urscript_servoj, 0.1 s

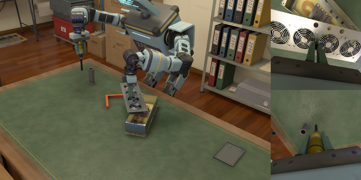R joints 141 14 -93 63 -74 98 -35, 609 -84 254, 1 3 -100, 100 -9 1, 32. L joints 115 46 -68 77 81 -105 -6, 604 353 143, 0 0 -100, 57 82 0, 7. Torso joints 329. Base. Camera 1546 1348 918, -61 -62 -48, -72 69 2
servoj([2.4579, 0.2398, -1.6256, 1.0990, -1.2888, 1.7079, -0.6081]) # right
rq_move(180) # right
servoj([2.0047, 0.7974, -1.1942, 1.3395, 1.4113, -1.8289, -0.0974]) # left
rq_move(238) # left
set_torso([0.329])
set_base([0.000, 0.000, 0.0000])

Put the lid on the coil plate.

servoj([2.4584, 0.2403, -1.6256, 1.1003, -1.2887, 1.7087, -0.6075]) # right
rq_move(254) # right
servoj([1.9926, 0.8312, -1.1919, 1.3738, 1.4177, -1.8240, -0.3381]) # left
rq_move(255) # left
